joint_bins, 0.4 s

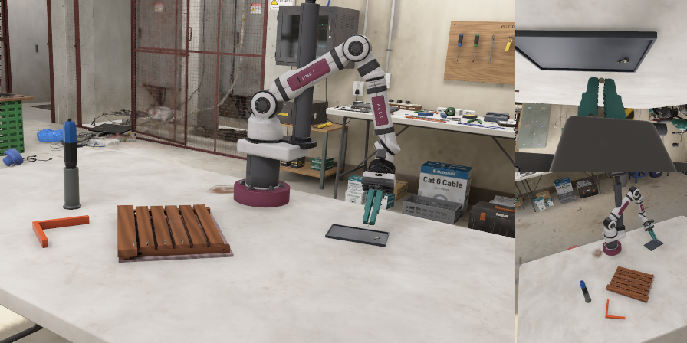R joints -106 50 114 -90 63 -34, 86 381 46, 75 16 -64, -18 98 4, 6. Camera 1323 850 468, -81 -53 -24, -56 83 5

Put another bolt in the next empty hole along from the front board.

191 78 166 155 69 138 0
